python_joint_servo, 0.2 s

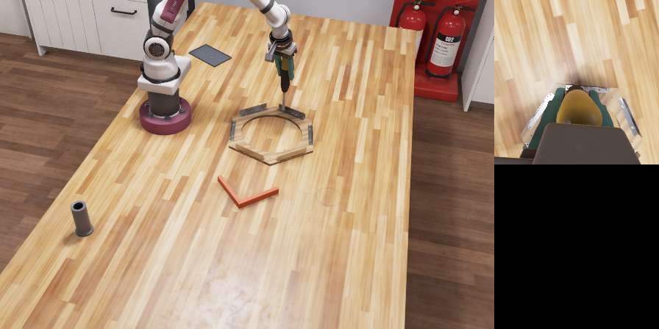R joints -13 20 114 12 45 -87, 372 146 157, 11 28 -95, 94 -33 1, 31. Camera 603 -1361 1107, -17 73 -66, 97 25 2
arm.servo_j([-0.222, 0.354, 1.982, 0.210, 0.786, -1.516])
arm.gripper.move(0.031)

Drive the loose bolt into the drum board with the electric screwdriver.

arm.servo_j([-0.222, 0.361, 1.983, 0.213, 0.778, -1.516])
arm.gripper.move(0.000)
